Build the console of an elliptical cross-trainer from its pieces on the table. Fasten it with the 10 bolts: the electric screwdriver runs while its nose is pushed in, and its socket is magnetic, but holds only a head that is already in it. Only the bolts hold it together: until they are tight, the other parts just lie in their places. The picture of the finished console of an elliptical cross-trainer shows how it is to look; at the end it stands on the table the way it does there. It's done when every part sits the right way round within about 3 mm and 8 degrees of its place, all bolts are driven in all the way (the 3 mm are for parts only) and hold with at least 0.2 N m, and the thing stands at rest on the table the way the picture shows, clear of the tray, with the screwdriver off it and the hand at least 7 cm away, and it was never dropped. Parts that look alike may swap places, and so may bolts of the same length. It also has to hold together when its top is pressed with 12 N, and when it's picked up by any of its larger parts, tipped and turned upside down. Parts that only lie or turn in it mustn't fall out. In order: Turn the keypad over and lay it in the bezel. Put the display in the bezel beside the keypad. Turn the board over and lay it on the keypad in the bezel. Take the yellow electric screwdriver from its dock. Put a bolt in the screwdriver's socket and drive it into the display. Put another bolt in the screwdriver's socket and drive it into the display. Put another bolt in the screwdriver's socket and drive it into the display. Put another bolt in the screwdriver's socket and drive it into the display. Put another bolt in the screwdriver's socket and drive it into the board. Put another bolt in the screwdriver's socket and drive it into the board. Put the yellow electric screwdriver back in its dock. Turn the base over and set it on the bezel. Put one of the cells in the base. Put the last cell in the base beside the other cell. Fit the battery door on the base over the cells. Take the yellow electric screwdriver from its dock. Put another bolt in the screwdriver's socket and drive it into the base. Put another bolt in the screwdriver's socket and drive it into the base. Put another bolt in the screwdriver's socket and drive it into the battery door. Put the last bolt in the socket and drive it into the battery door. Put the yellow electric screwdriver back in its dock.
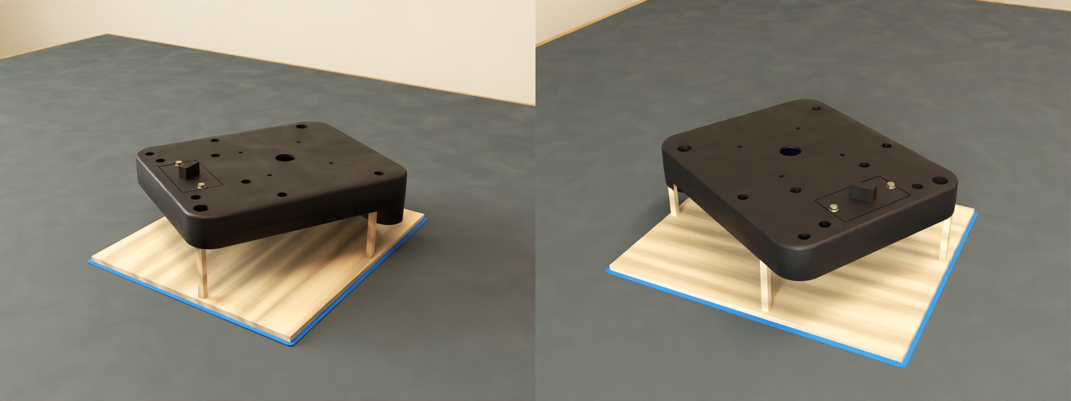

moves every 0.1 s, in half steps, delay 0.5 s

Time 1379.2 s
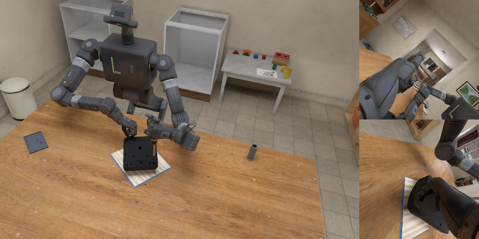C540 R446762520504597474599500514000t518541622i517552623m507544569r490541562l479540556e351725556 L474693485437487577574521564000t568406579i521466568m506470560r489475555l471457571e514739533

Rt498507498i500495498m500500497r500500497l500500498
R497496490t498503499i500499499r500500497
Rt498495502i499505502m500500498r500501498l500501498
Ri499506502m500500502r500500501l500500501
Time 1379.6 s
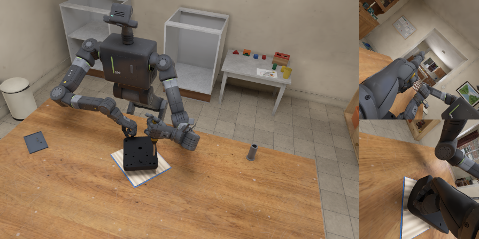C540 R446762520504597474599500514000t518539623i517553624m507544569r490541561l479540556e351725556 L474693485437487577574521564000t568406579i521466568m506470560r489475555l471457571e514739533

R498496492t497497501i499503501m500499504r500500503l501500502
Ri499504501l501499503
Rt497498500r500500502
Rm499500502r500499502l500499502
